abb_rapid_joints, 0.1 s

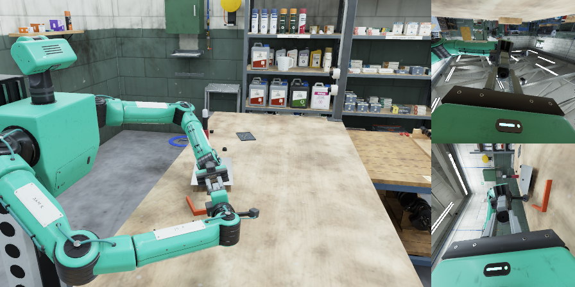R joints 65 26 -69 67 -23 73 -11, 648 -8 190, -33 94 2, 16 7 -99, 27. L joints 81 42 -102 101 50 18 18, 643 9 189, 35 -94 0, 92 34 17, 26. Torso joints 553. Base. Camera 850 -977 720, -19 92 -35, 98 21 0
T_ROB_R: MoveAbsJ [64.9,26.2,-69.2,66.7,-22.8,73.0,-11.4], vmax, fine, tool0;
T_ROB_R: g_MoveTo 26.5;
T_ROB_L: MoveAbsJ [80.5,42.0,-101.5,100.6,49.9,18.5,18.2], vmax, fine, tool0;
T_ROB_L: g_MoveTo 25.6;
Set_torso [553.2];
Set_base [0.0,0.0,0.0];

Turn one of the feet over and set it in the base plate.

T_ROB_R: MoveAbsJ [64.6,26.2,-69.0,66.7,-22.5,73.1,-11.6], vmax, fine, tool0;
T_ROB_R: g_MoveTo 45.5;
T_ROB_L: MoveAbsJ [80.5,42.0,-101.4,100.6,49.9,18.4,18.1], vmax, fine, tool0;
T_ROB_L: g_MoveTo 0.0;
Set_base [0.0,-0.2,0.0];
